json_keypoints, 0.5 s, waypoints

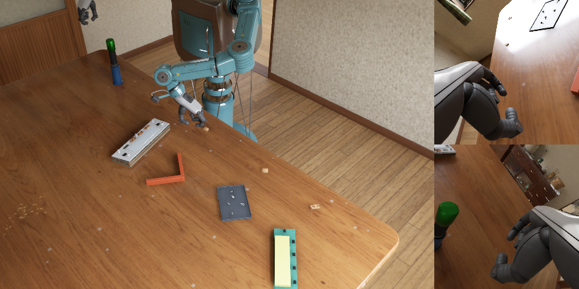R 432 -371 262, 0 0 -100, 97 26 0, 15, tips 17 26 107, 17 68 108, 6 43 74. L 513 324 81, -1 0 -100, 36 -93 -1, 15, tips 18 -26 106, 18 -68 108, 7 -44 75. Base. Camera 1389 1227 1044, -57 -51 -64, -66 75 -1
{"right": {"points": [432.0, -370.6, 381.7, 414.6, -375.0, 261.7, 448.6, -366.0, 261.7], "thumb": [17.0, 25.5, 106.7], "index": [17.0, 68.3, 107.8], "middle": [6.3, 43.1, 73.7]}, "left": {"points": [513.3, 323.6, 201.4, 518.9, 307.8, 81.3, 506.2, 340.1, 81.5], "thumb": [17.6, -26.0, 106.1], "index": [17.6, -67.9, 107.6], "middle": [6.6, -43.6, 74.6]}, "base": [0.0, 0.0, 0.000]}

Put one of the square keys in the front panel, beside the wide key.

{"right": {"points": [431.4, -370.4, 381.9, 414.2, -375.0, 261.9, 448.3, -365.9, 261.9], "thumb": [17.1, 25.0, 106.3], "index": [16.7, 69.0, 107.6], "middle": [6.4, 43.3, 73.2]}, "left": {"points": [513.0, 323.5, 201.5, 518.5, 307.7, 81.5, 505.9, 340.0, 81.6], "thumb": [17.7, -26.0, 106.1], "index": [17.4, -67.4, 107.1], "middle": [6.6, -43.6, 74.7]}, "base": [-45.2, 127.2, 0.113]}
